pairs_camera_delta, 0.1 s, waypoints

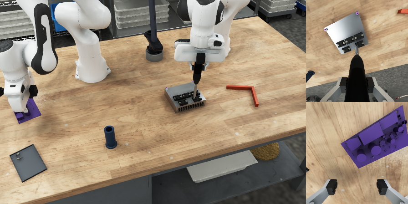R -537 1 1223, 1 73 68, -6 -68 73, 74. L 187 -144 1179, 0 79 61, 100 2 -3, 34. Camera 917, 0 -74 -68

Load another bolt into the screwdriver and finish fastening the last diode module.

R: position x=-35 y=-10 z=+18 rotation rx=-0.6 ry=-19.5 rz=-17.0 | L: position x=+0 y=-1 z=+0 rotation rx=+0.5 ry=-0.1 rz=+0.2 grip=-34
